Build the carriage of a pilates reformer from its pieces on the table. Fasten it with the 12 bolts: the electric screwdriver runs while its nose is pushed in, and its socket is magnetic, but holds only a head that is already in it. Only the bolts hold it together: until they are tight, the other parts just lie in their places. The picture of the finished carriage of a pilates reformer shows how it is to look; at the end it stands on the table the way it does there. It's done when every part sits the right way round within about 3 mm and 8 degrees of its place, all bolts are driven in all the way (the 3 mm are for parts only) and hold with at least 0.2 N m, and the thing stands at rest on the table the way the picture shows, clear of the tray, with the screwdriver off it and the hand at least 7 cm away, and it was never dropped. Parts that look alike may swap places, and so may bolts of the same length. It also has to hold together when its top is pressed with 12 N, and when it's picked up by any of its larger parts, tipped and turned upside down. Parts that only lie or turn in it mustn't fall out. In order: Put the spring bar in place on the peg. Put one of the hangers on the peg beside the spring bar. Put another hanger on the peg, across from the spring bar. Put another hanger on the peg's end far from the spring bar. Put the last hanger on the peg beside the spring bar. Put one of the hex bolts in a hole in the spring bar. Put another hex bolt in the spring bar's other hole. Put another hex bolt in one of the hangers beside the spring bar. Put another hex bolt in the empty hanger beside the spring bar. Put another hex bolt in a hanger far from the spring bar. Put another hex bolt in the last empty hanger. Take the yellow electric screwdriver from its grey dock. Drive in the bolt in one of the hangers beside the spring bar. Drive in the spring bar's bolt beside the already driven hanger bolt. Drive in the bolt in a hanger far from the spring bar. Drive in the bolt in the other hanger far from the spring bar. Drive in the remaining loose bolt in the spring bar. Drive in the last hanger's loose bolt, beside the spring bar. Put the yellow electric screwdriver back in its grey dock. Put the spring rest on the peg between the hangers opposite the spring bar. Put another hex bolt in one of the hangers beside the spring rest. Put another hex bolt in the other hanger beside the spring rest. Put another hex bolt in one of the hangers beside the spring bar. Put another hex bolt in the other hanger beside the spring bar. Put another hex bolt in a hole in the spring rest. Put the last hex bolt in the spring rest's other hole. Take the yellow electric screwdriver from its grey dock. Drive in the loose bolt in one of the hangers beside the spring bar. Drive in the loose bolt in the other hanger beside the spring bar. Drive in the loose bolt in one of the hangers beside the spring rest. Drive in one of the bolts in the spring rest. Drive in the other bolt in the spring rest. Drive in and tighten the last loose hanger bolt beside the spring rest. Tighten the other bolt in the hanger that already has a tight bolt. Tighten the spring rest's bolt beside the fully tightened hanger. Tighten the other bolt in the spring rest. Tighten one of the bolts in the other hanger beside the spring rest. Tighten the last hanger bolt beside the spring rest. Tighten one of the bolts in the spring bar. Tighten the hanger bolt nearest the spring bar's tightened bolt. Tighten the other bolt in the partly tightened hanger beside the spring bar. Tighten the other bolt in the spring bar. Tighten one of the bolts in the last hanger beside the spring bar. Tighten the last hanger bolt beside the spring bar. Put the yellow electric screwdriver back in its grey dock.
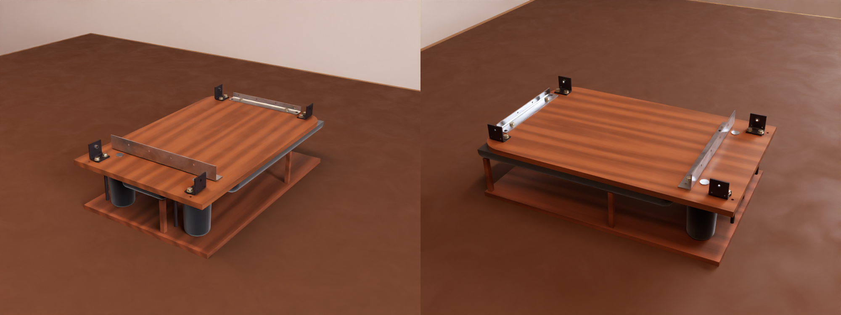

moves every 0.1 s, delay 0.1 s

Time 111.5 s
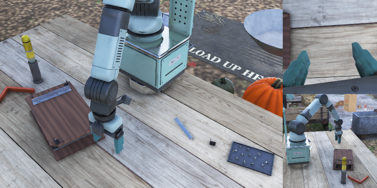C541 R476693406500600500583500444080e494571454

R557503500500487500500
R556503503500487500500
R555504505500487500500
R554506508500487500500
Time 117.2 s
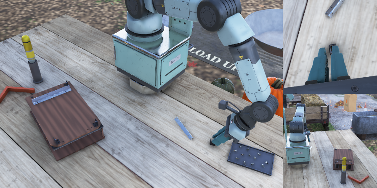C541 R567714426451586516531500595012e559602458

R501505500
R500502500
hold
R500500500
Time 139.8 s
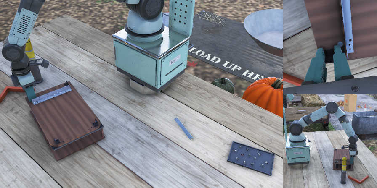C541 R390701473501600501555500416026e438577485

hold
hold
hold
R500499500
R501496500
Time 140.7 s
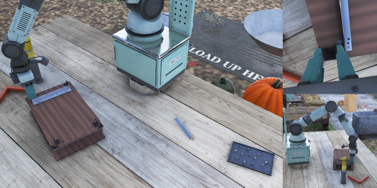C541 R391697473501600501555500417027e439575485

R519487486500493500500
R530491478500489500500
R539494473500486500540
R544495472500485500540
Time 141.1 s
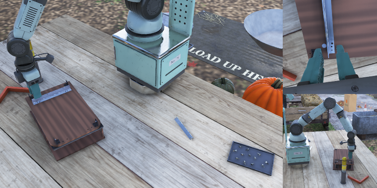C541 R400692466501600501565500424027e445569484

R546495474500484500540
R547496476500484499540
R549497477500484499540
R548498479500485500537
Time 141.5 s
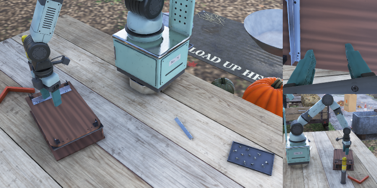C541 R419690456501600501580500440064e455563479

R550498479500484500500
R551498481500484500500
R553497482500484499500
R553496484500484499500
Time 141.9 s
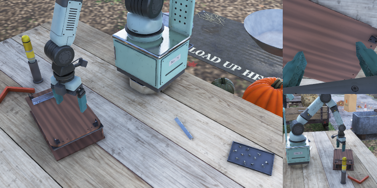C541 R439689448500600502591500460094e466559475

R552496484500484500500
R553498484500484500500
R554499484500484499500
R553500484500484499500
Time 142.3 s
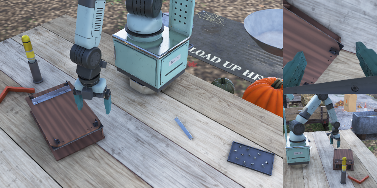C541 R461688441500600502598500481094e478556472

R554501484500483500500
R554502483499484500500
R553502482499484500500
R551502482500484500500
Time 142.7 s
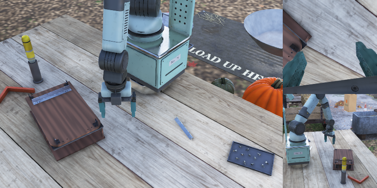C541 R483688435500600501600500504094e491556468

R551502482500484500500e533505491
R552501482500484499500
R552501482500484499500
R552501483500484500500
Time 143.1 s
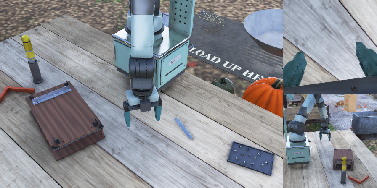C541 R504689427500600501596500527094e504557465

R553501484500484500500
R553501485500484500500
R551501486500485500500
R553501488500484499500
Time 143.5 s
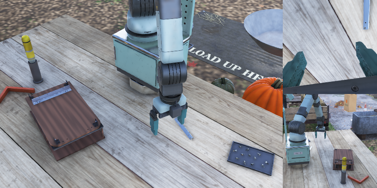C541 R525689421499600501588500548094e515561463

R553502489499484499500
R553503491499484500500
R553504493500484500500
R553505494500484500500
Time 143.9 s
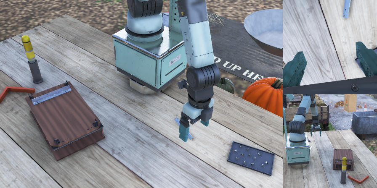C541 R547690417499600501575500567094e526565461

R554506495500484500500
R555506497500484500500
R555505500500484499500e529517501
R553504502499485499500
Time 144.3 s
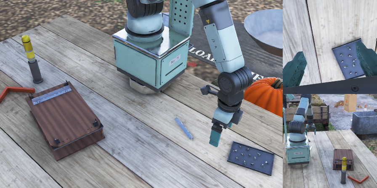C541 R569693415499600501557500582094e537572460

R547503503499487500500
R534503503500490500500
R520502503500494500500
R508501501
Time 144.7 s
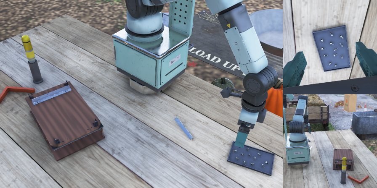C541 R586694416499600501543500590094e547578461

hold
hold
R500500500
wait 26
R500500500500499500500
R501503500500497500500
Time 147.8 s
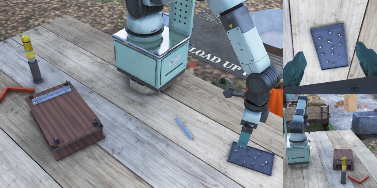C541 R587694417499600500542500591094e548579461

R502506500500493500500
R504511499500487500500
R506515498500482500500
R508519499500479500500
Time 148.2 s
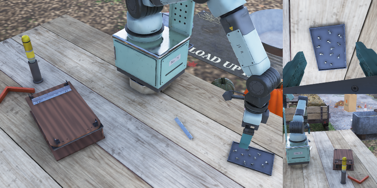C541 R588696416499600500533500594094e548581460

R508521499500477500460
R507521499500476499460
R506519498500477499460
R506519499500479500460
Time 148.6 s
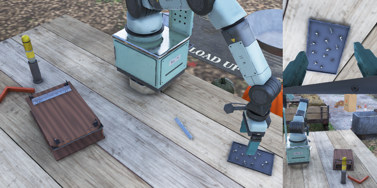C541 R591705416499600500502500600080e549589456

R506519499500481500460
R505516499500487500460
R503511499500493500461
R502506500500497500500
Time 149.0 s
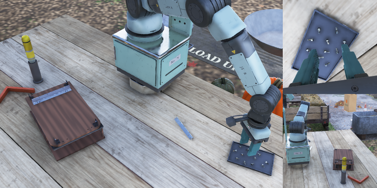C541 R593712415499600500476499597037e549596453

hold
hold
hold
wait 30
R498501499
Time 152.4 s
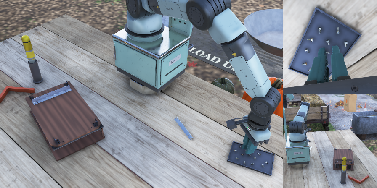C541 R594713415499600500473499596012e550597453

R495503498500499500500
R492506498
R490508498500499500500
R491509498499499500500
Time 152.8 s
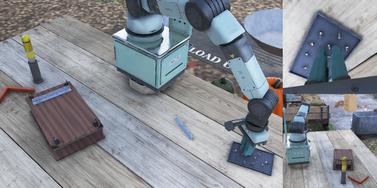C541 R591715415499600501473499596012e549598452

R494509498
R498507499500499500500
R500505499500500500488
R501502500500500500500
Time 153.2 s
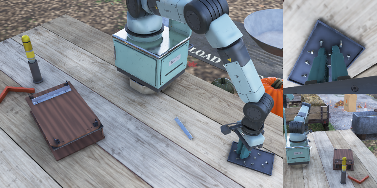C541 R589718414499600500471500596012e548599451

hold
R500500500
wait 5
Re495501497
hold
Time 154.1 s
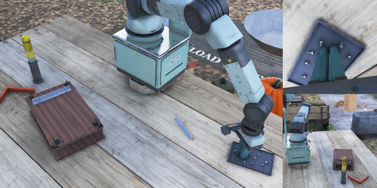C541 R589719414499600500471500596006e548600451

hold
hold
R499498500
R499495500
R496491499500501500500
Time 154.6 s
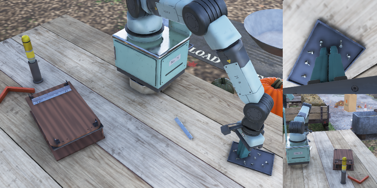C541 R589718414499600500471500596006e547600450

R490486499500504500500
R479484498500508500500
R466485497500512500500
R455487497501515500500
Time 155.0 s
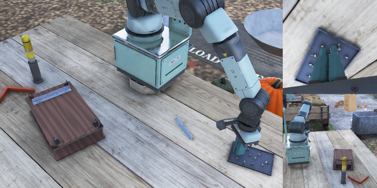C541 R583713414499600500479500598006e544595451

R450488498501517500500
R448489501500518500500
R447489504500518500500
R447489506500518500500
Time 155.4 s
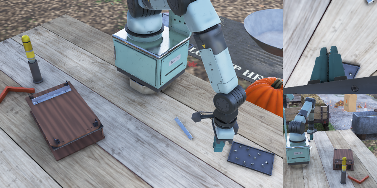C541 R563708413500600500503500600006e533585450

R449490507500518500500
R448490509500519501500
R449491511501518501500
R449491512501518500500
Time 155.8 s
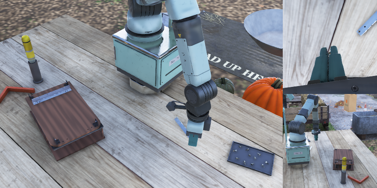C541 R542704417499600500529500596006e522575452

R450491513500518500500
R449492515500518500500
R449493517500519500500
R450495518501518500500
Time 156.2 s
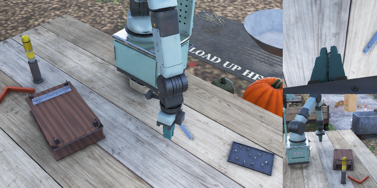C541 R521700422500600500552500585006e511568455

R451494519501518500500
R450494520500518500500
R450493520500518501500
R450494519500518501500
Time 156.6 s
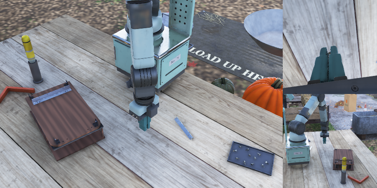C541 R501698430500600500573500569006e498563459

R450496519500518500500
R450497521500518500500
R453498521501518500500
R452499522501519500500
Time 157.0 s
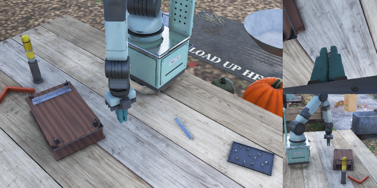C541 R480696438500600501588500548006e486560464

R452501523500518500500
R451502525500518501500
R452502526500518501500
R457503524500517500500
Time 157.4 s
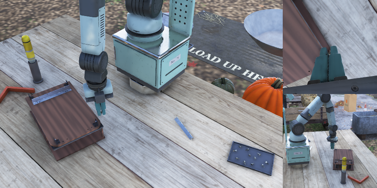C541 R461696448500600501597500524006e473560470

R465505520500514500500
R476508514500510500500
R488509507500505500500
R495508503
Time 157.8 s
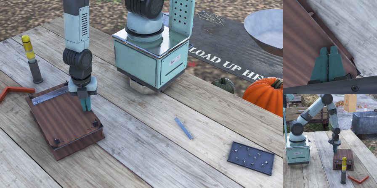C541 R448699455500600501600500506006e462562475

R498505500
R499503500500500500514
R499501500500500500508
R500500500
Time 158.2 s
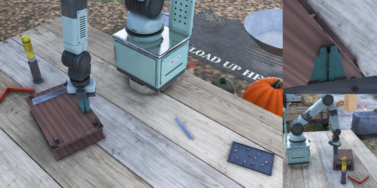C541 R447701455500600501600500505007e460564475

hold
R500499498
R500498495
R501498492
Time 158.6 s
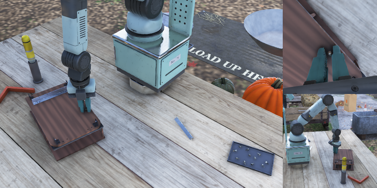C541 R447701455500600501600500505014e460564475

R501498491
R500498493
hold
hold
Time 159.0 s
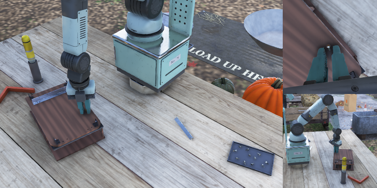C541 R447700452500600501600500505014e461564474

hold
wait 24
R500500500499500500500
R500500500496500500500
R500500500490500500500
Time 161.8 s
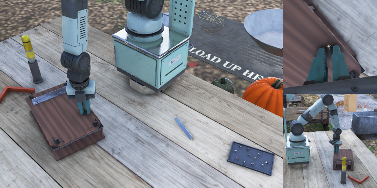C541 R447700452500600500600500505014e461563474

R499500501483499499500
R500499502478499498500
R500498502475499498500
R500498502473500498500e443521567
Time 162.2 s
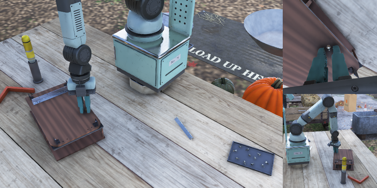C541 R447700452502597476600499506014e450563486

R500498502472500498500
R500497502472500498500
R500497501472500498500
R500497501472500498500e462562583
